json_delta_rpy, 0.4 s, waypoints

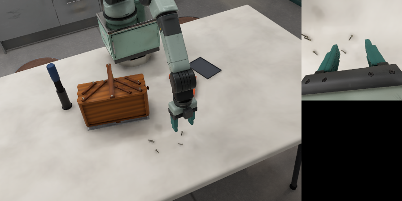R 595 -4 63, 0 0 -100, -5 100 0, 60. Camera 1240 -337 920, -67 22 -70, 39 92 -8

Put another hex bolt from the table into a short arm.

{"arm": {"position": {"x": -3.3, "y": 0.7, "z": -1.0}, "rotation": {"roll": -0.1, "pitch": 4.4, "yaw": 10.7}}}
